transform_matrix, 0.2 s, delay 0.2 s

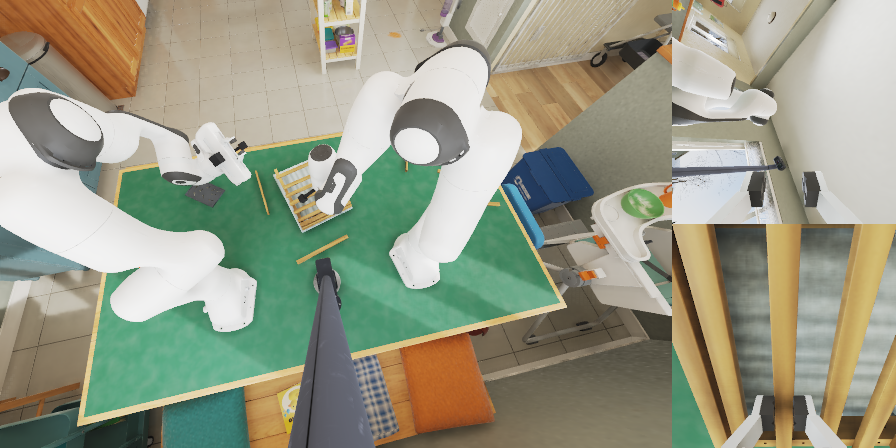R 340 -58 55, 0 0 -100, 96 27 0, 14. L 437 198 310, -16 -80 57, 66 35 67, 31. Camera -105 -11 887, 35 -7 -93, -21 -98 0
right matrix: -0.275 0.961 0.003 0.340 0.961 0.275 0.004 -0.058 0.003 0.005 -1.000 0.055; gripper: 0.014
left matrix: 0.735 0.660 -0.155 0.437 -0.482 0.347 -0.804 0.198 -0.477 0.666 0.573 0.310; gripper: 0.031

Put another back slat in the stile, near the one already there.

right matrix: -0.275 0.961 0.005 0.340 0.961 0.275 0.006 -0.058 0.004 0.007 -1.000 0.056; gripper: 0.029
left matrix: 0.735 0.659 -0.155 0.437 -0.482 0.347 -0.805 0.198 -0.477 0.667 0.573 0.310
